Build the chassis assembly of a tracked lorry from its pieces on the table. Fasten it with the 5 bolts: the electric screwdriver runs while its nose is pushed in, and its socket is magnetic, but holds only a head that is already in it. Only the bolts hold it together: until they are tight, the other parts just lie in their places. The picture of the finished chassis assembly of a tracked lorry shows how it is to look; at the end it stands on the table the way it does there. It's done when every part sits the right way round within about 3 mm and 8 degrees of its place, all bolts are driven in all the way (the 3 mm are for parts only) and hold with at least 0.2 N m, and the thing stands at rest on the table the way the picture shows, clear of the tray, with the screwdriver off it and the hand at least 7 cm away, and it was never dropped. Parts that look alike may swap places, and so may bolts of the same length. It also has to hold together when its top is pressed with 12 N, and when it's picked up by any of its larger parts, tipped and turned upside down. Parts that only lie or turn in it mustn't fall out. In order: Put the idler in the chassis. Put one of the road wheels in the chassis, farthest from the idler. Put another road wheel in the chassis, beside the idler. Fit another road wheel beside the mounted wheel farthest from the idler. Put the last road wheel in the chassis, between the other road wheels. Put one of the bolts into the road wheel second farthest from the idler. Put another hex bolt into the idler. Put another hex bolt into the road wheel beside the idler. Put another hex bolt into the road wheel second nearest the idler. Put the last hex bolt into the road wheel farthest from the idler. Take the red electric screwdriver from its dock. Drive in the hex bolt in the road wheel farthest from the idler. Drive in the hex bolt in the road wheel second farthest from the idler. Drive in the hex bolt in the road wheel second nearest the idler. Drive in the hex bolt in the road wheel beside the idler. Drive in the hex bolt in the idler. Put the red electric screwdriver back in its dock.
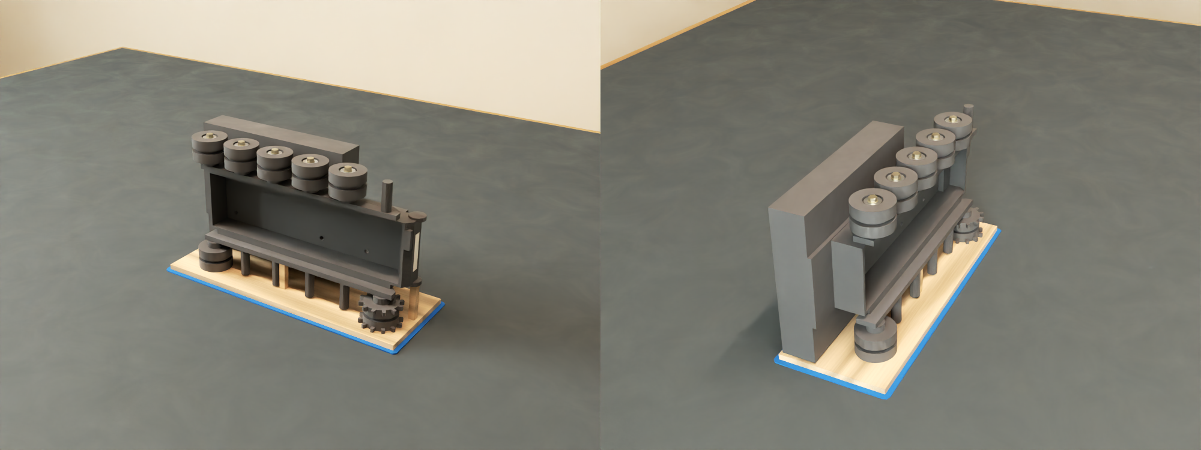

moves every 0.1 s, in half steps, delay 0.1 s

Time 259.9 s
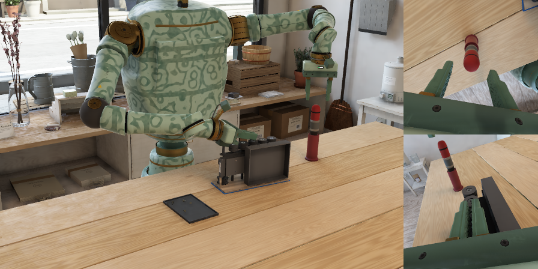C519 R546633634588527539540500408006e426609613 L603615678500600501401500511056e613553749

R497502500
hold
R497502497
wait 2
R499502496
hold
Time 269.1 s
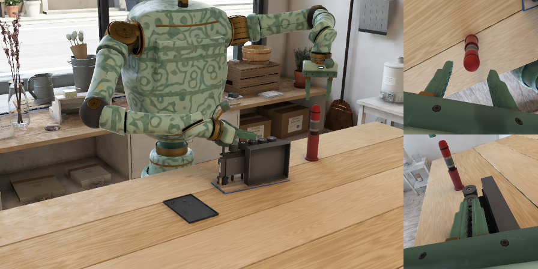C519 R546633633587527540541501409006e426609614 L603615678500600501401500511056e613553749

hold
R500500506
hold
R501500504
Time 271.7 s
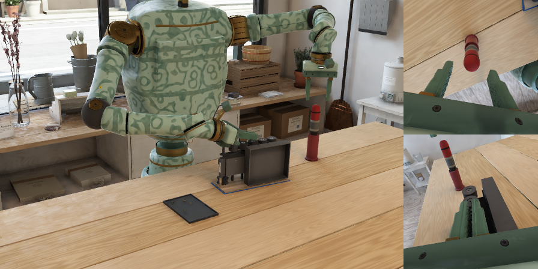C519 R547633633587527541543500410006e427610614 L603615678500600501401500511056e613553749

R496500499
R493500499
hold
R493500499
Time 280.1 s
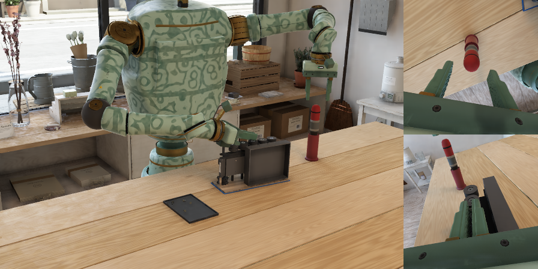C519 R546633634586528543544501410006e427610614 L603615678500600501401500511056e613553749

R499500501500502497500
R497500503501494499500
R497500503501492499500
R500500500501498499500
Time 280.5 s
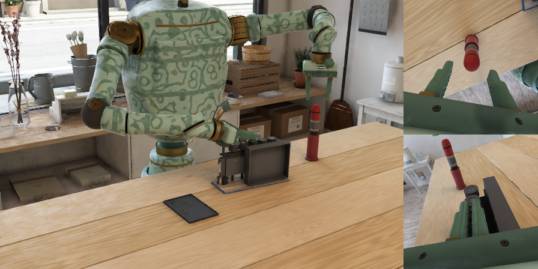C519 R546633634586527543545500411006e427610614 L603615678500600501401500511056e613553749

R501500499500504500500
R501500499500506500500
R503498500
R501500501501500499500
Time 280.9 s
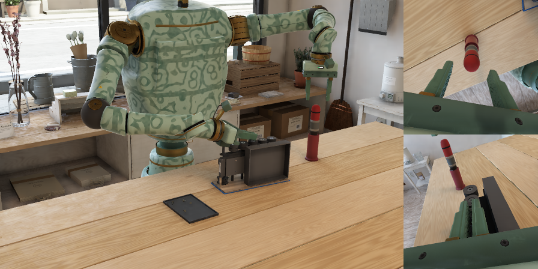C519 R546633634587528542543500410006e426610614 L603615678500600501401500511056e613553749

R501500501500494500500
R500500500500494500500
R500500497500500500500
R500502497500506500500
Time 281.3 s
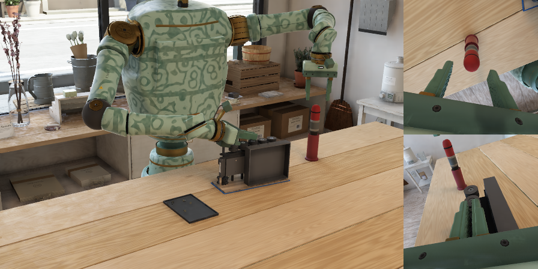C519 R546633634586527544545501411006e427611614 L603615678500600501401500511056e613553749

R500500500499506499500
R497500503499502499500
R494500503500496500500
R494502500500492500500
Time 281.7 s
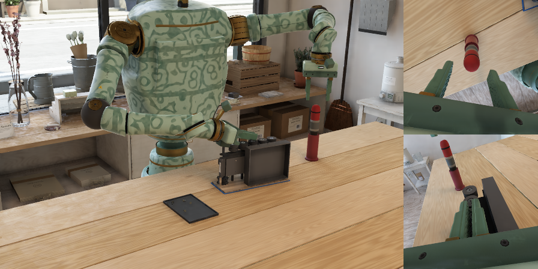C519 R546633634586527542544500410006e427610614 L603615678500600501401500511056e613553749

R496500499500496500500
R496500499501504499500
hold
hold
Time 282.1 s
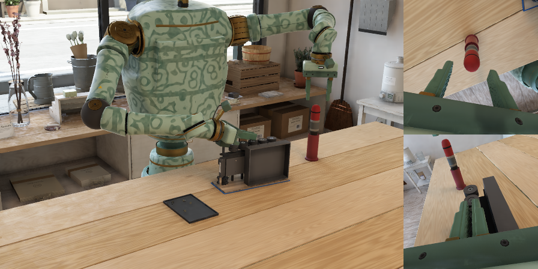C519 R546633633586528543544500410006e426610614 L603615678500600501401500511056e613553749

hold
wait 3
R499502501
R500500503500500500500
hold
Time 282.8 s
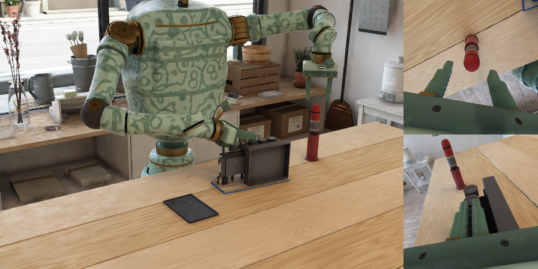C519 R546633633586528542544500410006e426610614 L603615678500600501401500511056e613553749

R500500503
R499500501501502499500
R500500500
R500502500500502500500
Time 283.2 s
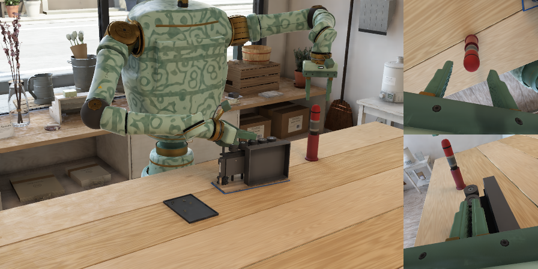C519 R546633634586527542544500410006e426610614 L603615678500600501401500511056e613553749

R500500500
R500500497
R500500500501502499500
R500500500500504497500
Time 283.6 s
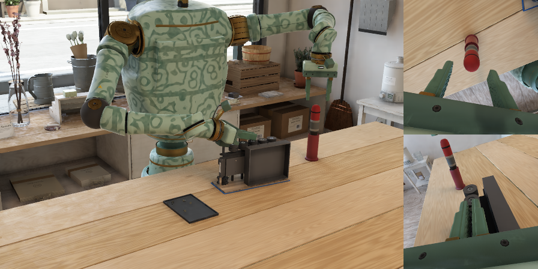C519 R546633634587528542543501410006e426610614 L603615678500600501401500511056e613553749

R499500501500506497500
R499500501501506499500
R500500500
R497500500
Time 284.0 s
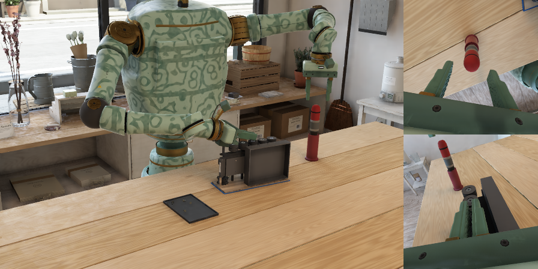C519 R546633633588528539540500408006e426609614 L603615678500600501401500511056e613553749

hold
R494500500
hold
R496500501
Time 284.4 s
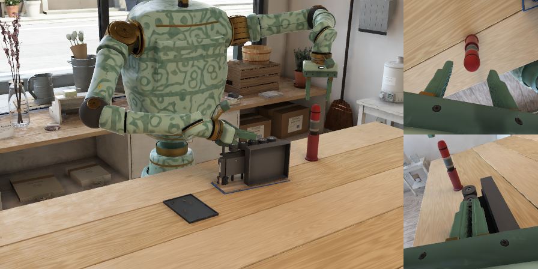C519 R546633633588527539540500408006e425610614 L603615678500600501401500511056e613553749

R497500503
R500500503
R501500501
R503500503
R504500501
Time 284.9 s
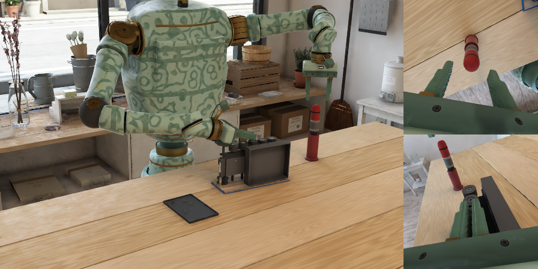C519 R546633633588528538540500408006e425609613 L603615678500600501401500511056e613553749

R506500500
R503498500
R500498500501502499500
R499500499500504500500
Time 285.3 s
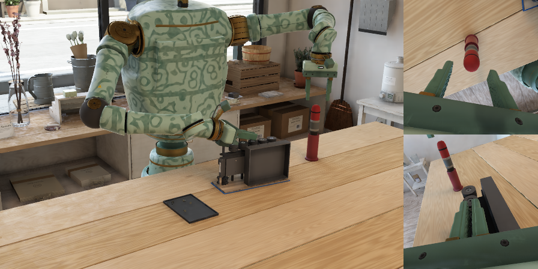C519 R546633633588527538540501408006e426610614 L603615678500600501401500511056e613553749

hold
hold
R500502500
R499502499
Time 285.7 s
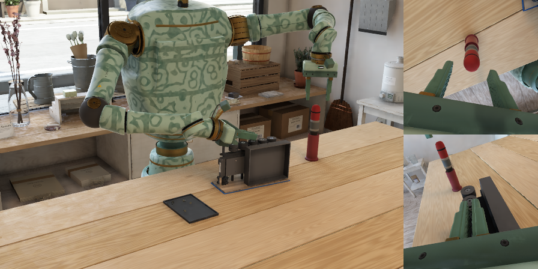C519 R546633633589527537538501408006e425609613 L603615678500600501401500511056e613553749

R499502496
R497500494
R496500496
R496500499
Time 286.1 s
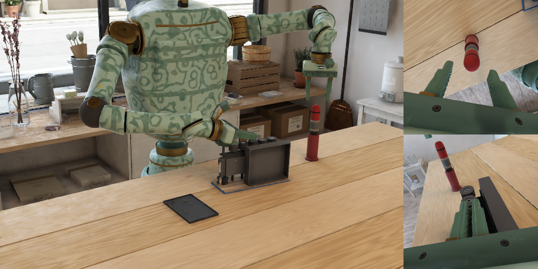C519 R546633633589528537538501408006e425609613 L603615678500600501401500511056e613553749

R493500499
hold
R493500501
hold
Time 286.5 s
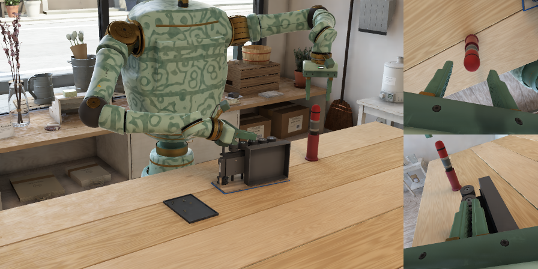C519 R546633633589528537538500408006e425609613 L603615678500600501401500511056e613553749

R499500501
R500500500501502499500
hold
R501500501
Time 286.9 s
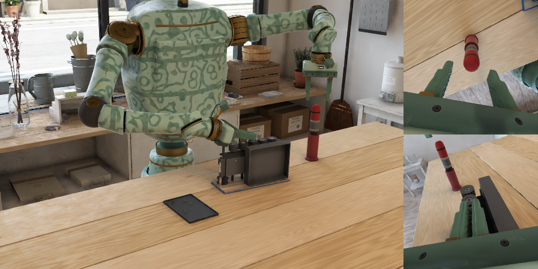C519 R546633633589528537538501408006e425609613 L603615678500600501401500511056e613553749

hold
R501498501
hold
R500498503
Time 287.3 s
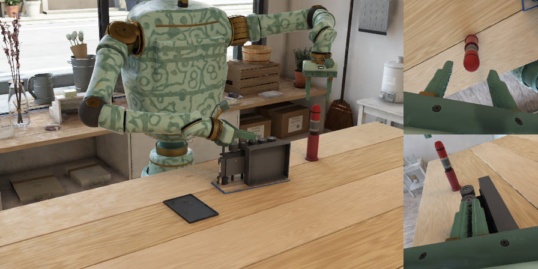C519 R546633632589528536538501407006e425609613 L603615678500600501401500511056e613553749

R499500504
R499500504
R499500504
R499500504
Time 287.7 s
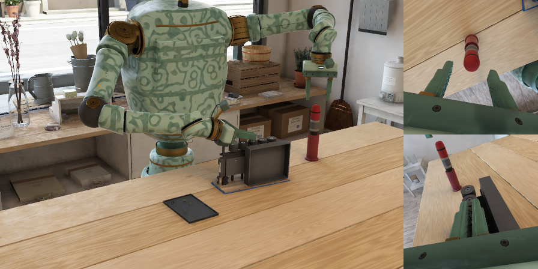C519 R546633633589528537538501408006e425609613 L603615678500600501401500511056e613553749

R499500504
hold
R501500504
R503500503
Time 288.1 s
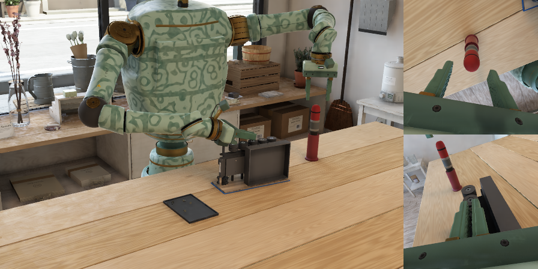C519 R546633633589528537538500408006e425609613 L603615678500600501401500511056e613553749

R504500501
R500498500
hold
R499500501
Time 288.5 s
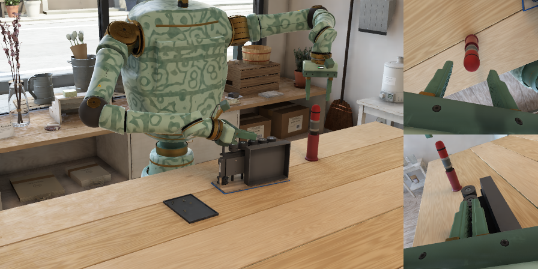C519 R546633634589527537538501407006e425609613 L603615678500600501401500511056e613553749

R499502501
hold
R500502500
R503502500
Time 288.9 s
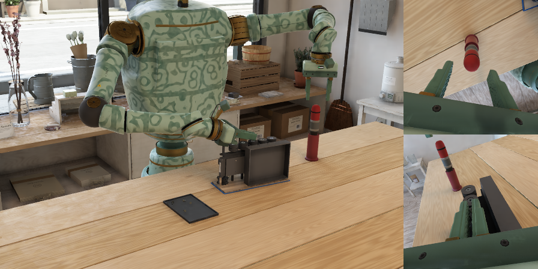C519 R546633634589528537538500407006e425609613 L603615678500600501401500511056e613553749

R504500499
R506498497
hold
R504498496
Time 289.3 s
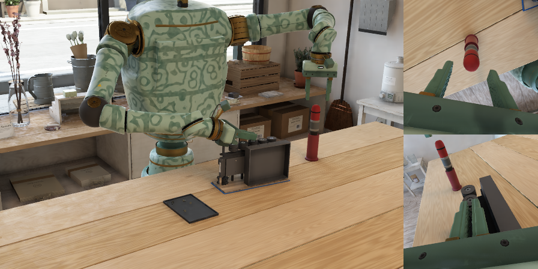C519 R546633633589528537538501408006e426608613 L603615678500600501401500511056e613553749

R503498497
R501498499
R500498500501500499500
R499496501
R500496503
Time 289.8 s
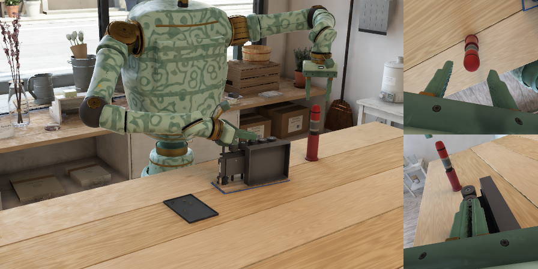C519 R546633633589528537538502408006e425609613 L603615678500600501401500511056e613553749

R500494503
hold
R499500501
hold
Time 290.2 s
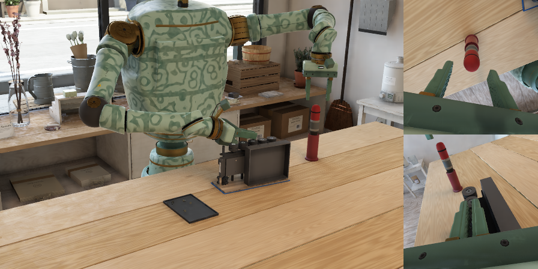C519 R546632634589527537538501408006e425608613 L603615678500600501401500511056e613553749

hold
R500502500
hold
R499502501
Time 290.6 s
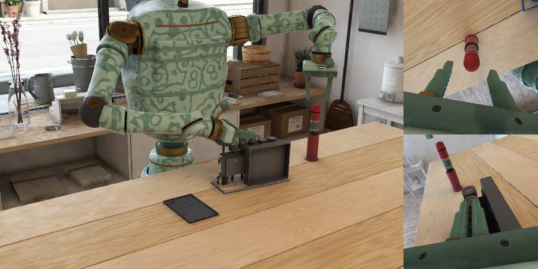C519 R546633634589527537538502408006e425609613 L603615678500600501401500511056e613553749

R499502501
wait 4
R500502500
R499502499
R500502497
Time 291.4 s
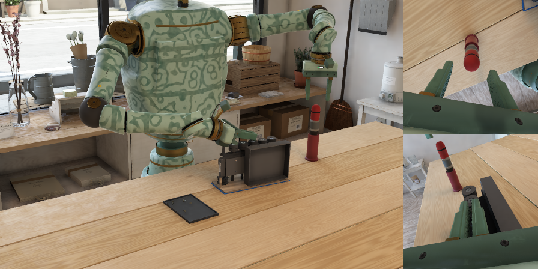C519 R546633634589528537538501408006e425609613 L603615678500600501401500511056e613553749

R499502496
R499500496
R497500494
R497500494
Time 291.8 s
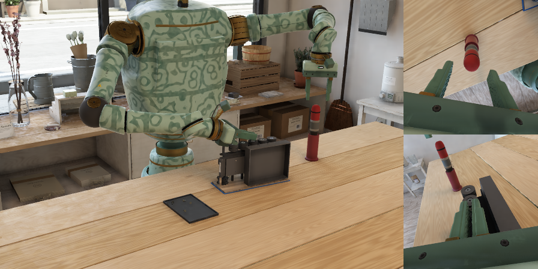C519 R546633633589528537538502408006e425609613 L603615678500600501401500511056e613553749

R496502496
R494500497
hold
R494500497
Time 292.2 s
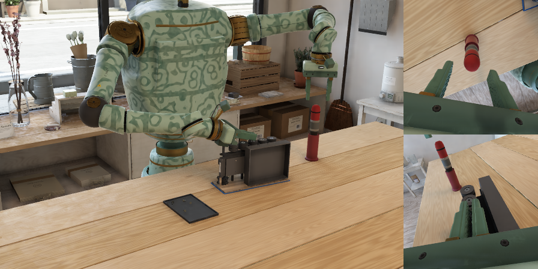C519 R546633633589528537538501408006e425609613 L603615678500600501401500511056e613553749

hold
R497500500
R494498500
R493496501
R493494501
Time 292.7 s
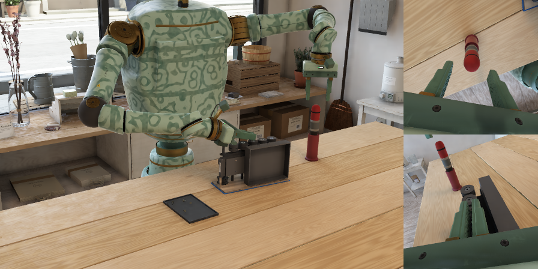C519 R545633632589528537538501408006e425609613 L603615678500600501401500511056e613553749

R497498503
R500500503
R500502503
hold
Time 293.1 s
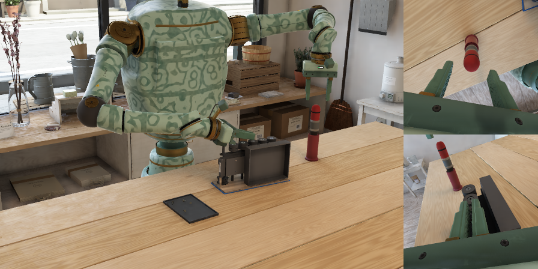C519 R545632633589528537538501408006e424609613 L603615678500600501401500511056e613553749

R499502501
R501502501
R500502503
R499500504
R500500506
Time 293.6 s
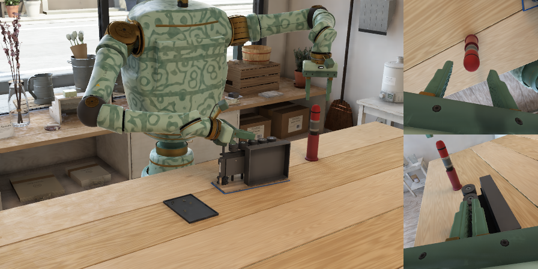C519 R545633633588528537538501408006e424608613 L603615678500600501401500511056e613553749

R500500506
R499500507
R500500506
R501500504
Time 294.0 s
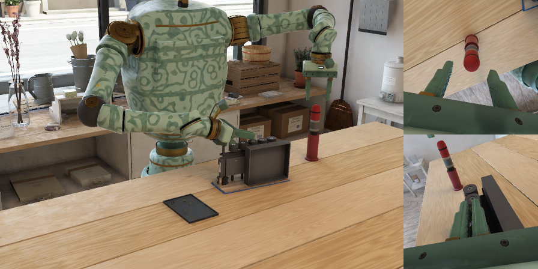C519 R545633634589528537538501408006e424608613 L603615678500600501401500511056e613553749

hold
hold
R503500503
R504500504
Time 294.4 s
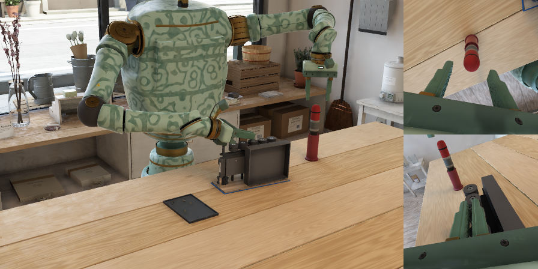C519 R545633634589528537538501408006e424608613 L603615678500600501401500511056e613553749

hold
R499498499
R497500497
hold
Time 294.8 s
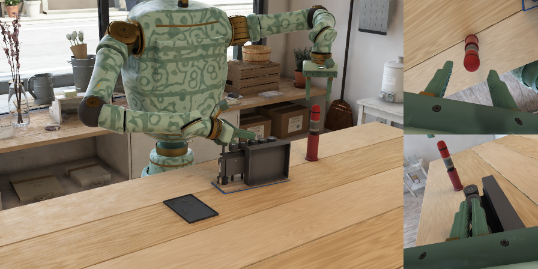C519 R545633634589528537538501408006e424608613 L603615678500600501401500511056e613553749

R500502500
R500502500
hold
R501500501
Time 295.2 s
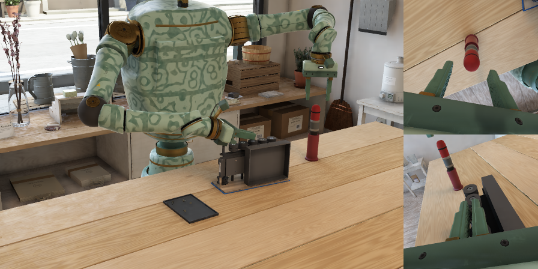C519 R545633634589528537538501407006e425608613 L603615678500600501401500511056e613553749

R504500501
R506500500501500499500
hold
R501500501
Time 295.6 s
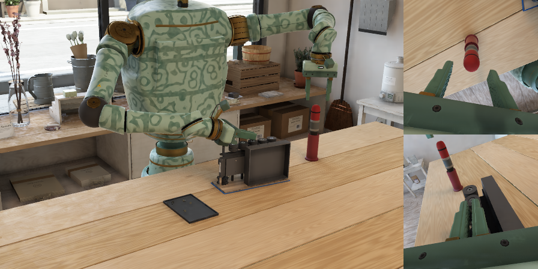C519 R546633634589528537538502407006e425609613 L603615678500600501401500511056e613553749

R503500500
hold
hold
R501500499
hold
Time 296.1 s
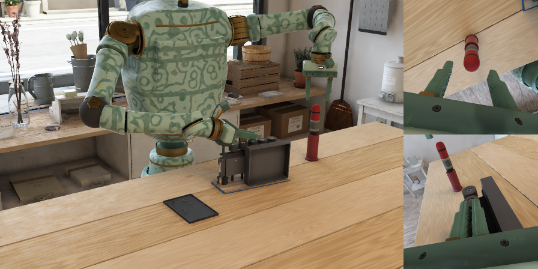C519 R546633634589527537538502407006e425609613 L603615678500600501401500511056e613553749

R501502499
R500502497
R499500496
R497502497
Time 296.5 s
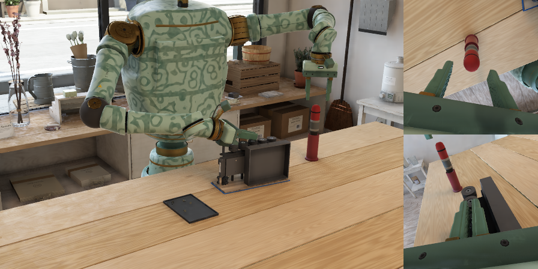C519 R547633634589527537538502408006e426609613 L603615678500600501401500511056e613553749

R497502497
R497500497
hold
R496502496
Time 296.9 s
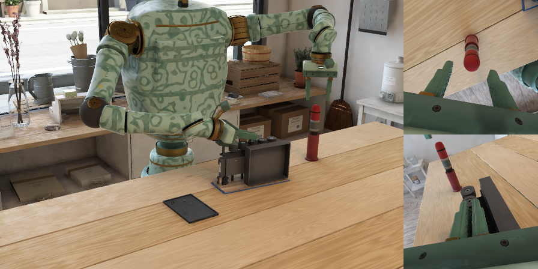C519 R546633633589527537538502407006e426609613 L603615678500600501401500511056e613553749

hold
R496500496
R494500497
R493500499
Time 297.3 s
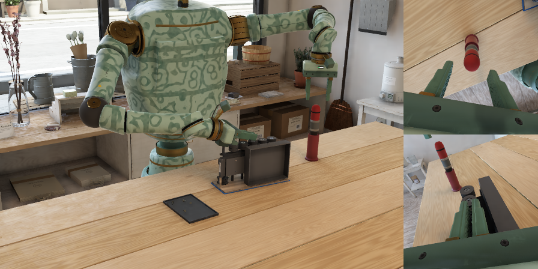C519 R546633633589528537538502407006e425609613 L603615678500600501401500511056e613553749

R493500499
hold
R497500500
hold
